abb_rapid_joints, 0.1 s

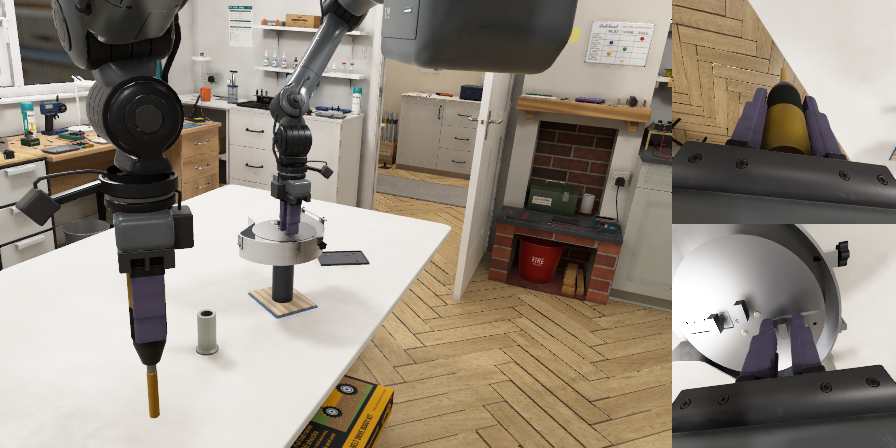R joints 44 82 -103 114 -34 -26 79, 211 -420 209, 1 0 -100, -50 87 0, 19. L joints 98 54 -124 118 -63 -8 -14, 382 287 364, -1 0 -100, 27 -96 0, 36. Torso joints 688. Base. Camera 264 802 652, -12 -94 -33, -99 11 6
T_ROB_R: MoveAbsJ [44.0,81.8,-102.9,114.0,-34.3,-26.1,79.2], vmax, fine, tool0;
T_ROB_R: g_MoveTo 18.5;
T_ROB_L: MoveAbsJ [97.8,54.4,-124.5,118.0,-63.1,-8.0,-14.2], vmax, fine, tool0;
T_ROB_L: g_MoveTo 36.2;
Set_torso [688.3];
Set_base [0.0,0.0,0.0];

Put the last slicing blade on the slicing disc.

T_ROB_R: MoveAbsJ [45.0,83.0,-102.0,115.8,-36.5,-26.1,78.3], vmax, fine, tool0;
T_ROB_L: MoveAbsJ [97.7,51.3,-123.1,116.7,-63.8,-6.8,-12.2], vmax, fine, tool0;
T_ROB_L: g_MoveTo 27.4;
